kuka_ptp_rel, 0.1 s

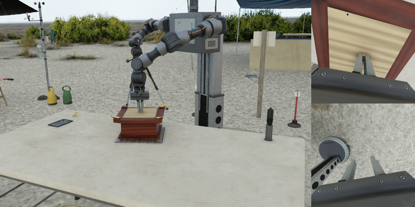R joints 82 106 -119 119 -56 -15 -87, 180 -580 238, 0 0 -100, 9 -100 0, 43. L joints 80 3 -127 54 -53 14 -161, 593 132 159, -3 -1 -100, 77 -64 -2, 7. Torso joints 934. Base. Camera 1571 1727 698, -55 -80 -26, -82 57 -2

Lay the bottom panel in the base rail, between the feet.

R: PTP_REL {A1 0.00, A2 -0.02, A3 0.02, A4 0.03, A5 -0.03, A6 -0.02, A7 0.05}
L: PTP_REL {A1 -0.09, A2 -0.18, A3 -0.14, A4 -0.56, A5 0.05, A6 0.32, A7 -0.23}
L: GRIP(0.4)
